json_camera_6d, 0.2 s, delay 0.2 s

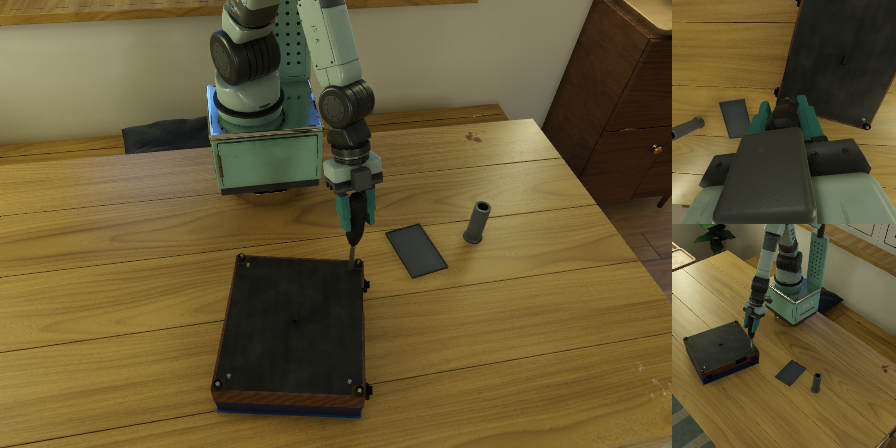R 40 -8 999, 10 88 46, -92 26 -30, 38. Camera 973, 5 -68 -73
{"arm": {"position": [0.040, -0.008, 0.999], "rotation": [0.387, 0.391, -0.835, -0.917, 0.259, -0.304], "gripper": 0.038}}

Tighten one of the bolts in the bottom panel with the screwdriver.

{"arm": {"position": [0.040, -0.005, 1.001], "rotation": [0.388, 0.388, -0.836, -0.917, 0.257, -0.306], "gripper": 0.000}}
